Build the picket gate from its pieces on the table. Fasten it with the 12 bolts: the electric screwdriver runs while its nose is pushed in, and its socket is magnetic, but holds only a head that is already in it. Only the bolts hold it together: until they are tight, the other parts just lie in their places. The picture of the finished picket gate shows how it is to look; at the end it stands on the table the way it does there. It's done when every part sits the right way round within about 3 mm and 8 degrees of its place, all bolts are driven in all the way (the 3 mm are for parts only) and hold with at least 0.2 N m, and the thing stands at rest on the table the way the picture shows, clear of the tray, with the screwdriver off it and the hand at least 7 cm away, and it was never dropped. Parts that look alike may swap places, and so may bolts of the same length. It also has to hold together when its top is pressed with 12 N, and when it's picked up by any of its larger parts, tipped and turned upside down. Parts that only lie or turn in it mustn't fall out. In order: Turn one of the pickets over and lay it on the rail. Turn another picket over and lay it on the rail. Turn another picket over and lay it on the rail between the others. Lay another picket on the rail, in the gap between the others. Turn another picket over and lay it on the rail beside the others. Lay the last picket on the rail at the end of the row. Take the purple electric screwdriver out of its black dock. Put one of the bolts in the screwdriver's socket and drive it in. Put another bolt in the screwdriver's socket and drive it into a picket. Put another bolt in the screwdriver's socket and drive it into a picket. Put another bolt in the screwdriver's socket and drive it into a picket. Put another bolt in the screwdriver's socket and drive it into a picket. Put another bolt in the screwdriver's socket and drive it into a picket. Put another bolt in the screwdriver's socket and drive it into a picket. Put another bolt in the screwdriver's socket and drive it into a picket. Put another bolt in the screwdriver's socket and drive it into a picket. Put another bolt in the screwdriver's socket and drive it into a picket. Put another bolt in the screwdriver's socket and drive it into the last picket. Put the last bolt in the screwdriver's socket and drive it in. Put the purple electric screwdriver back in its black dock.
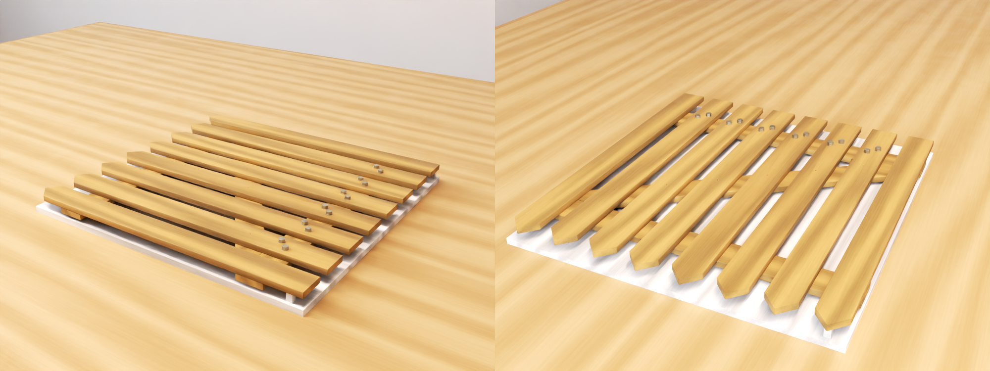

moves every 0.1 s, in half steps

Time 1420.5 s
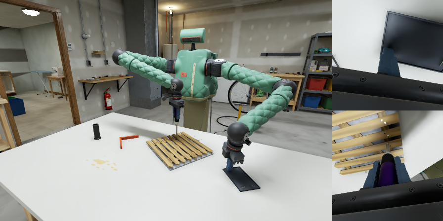C518 R520597497501600500452500588030e420499563 L582635416498599512516512402000e678545486

hold
hold
hold
hold
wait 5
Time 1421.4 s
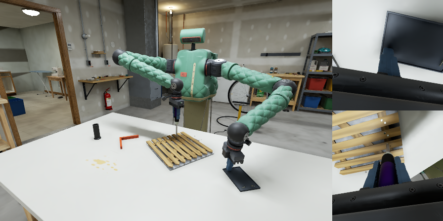C518 R520597497501600500452500588030e420499563 L582635416498599512516512402000e678545486

hold
hold
hold
hold
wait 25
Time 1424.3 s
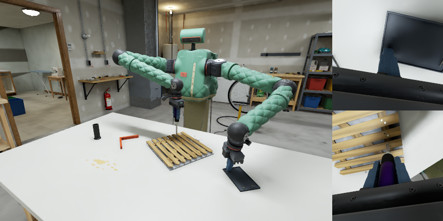C518 R520597497501600500452500588030e420499563 L582635416498599512516512402000e678545486

hold
hold
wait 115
R500492502 L499494504
R500488502 L499490504
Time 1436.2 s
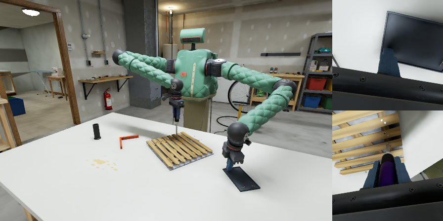C518 R520597496501600500452500588030e420499563 L582635416498599512516512402000e678544486

R508480503 L500484502
R520470503 L498478502498500500500
R535458500 L497474504494500499500
R551448497 L495476503490500498500
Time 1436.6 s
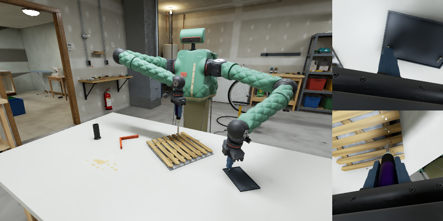C518 R524591496501600501452500588030e422496562 L581631416498599510516510402000e679543486

R566442495500502500500e549476464 L496484501486500498500
R576444495 L494494501487500496500
R584446494498502500500 L494502501489500496514
R585452492 L496508501492500499511
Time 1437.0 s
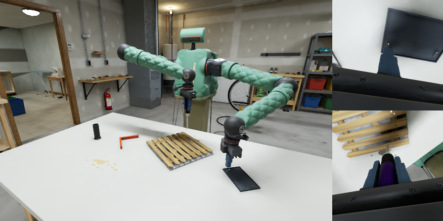C518 R540581495501600500453500588030e433490555 L580630416501600501516501401000e680542486

R585454490500502498500e570488459 L498506502
R585462492
R589466493500502500500
R590470493498502500500
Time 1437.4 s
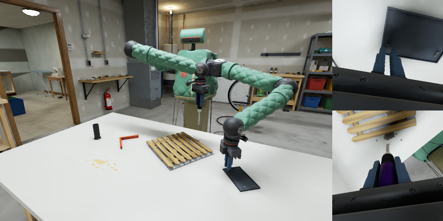C518 R558573492501600501454500589030e448486547 L580632415501600500516500401011e680543486

R584480494
R578488495
R560498496500502500500
R541504499
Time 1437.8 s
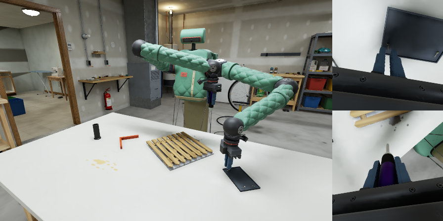C518 R575571491501600501455500589030e461486541 L580632415501600500516500401011e680543486

R524506502
R511506504
R502502502
R500498502
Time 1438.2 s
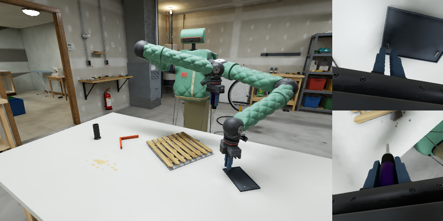C518 R578573491501600500455500589030e464487539 L580632415501600500516500401011e680543486

hold
hold
hold
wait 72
L501498504504500501500
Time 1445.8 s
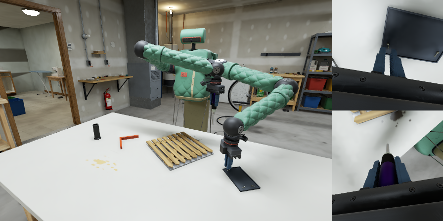C518 R578573490501600500455500589030e464487539 L580632415501600500516500401011e680543486

L501502504508500501500
L503504505512500502500
L503504505512500502500
L504504503512500502500
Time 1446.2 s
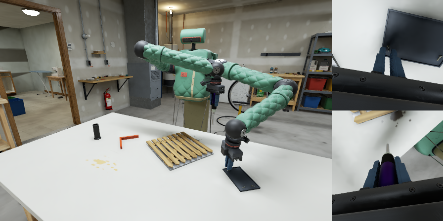C518 R578573490501600500455500589030e464487539 L581633416499600507516507402011e679544486

L501504504512500502500
L501504504
L499502504
L500502502
